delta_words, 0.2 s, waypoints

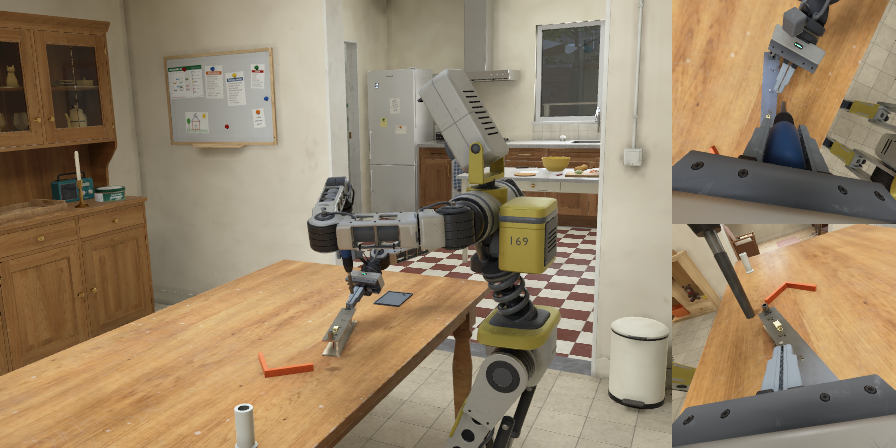R 24 622 1895, -48 48 -73, -83 1 55, 2. L 15 449 1826, 10 97 22, 94 -2 -34, 36. Base. Camera 1481, -1 19 98, 100 4 0

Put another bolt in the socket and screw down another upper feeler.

R right 13 up 8 near 24 tipnear 3 ccw 8 tipleft 3 close 2 L right 0 tipaway 0 close 9 B500500500
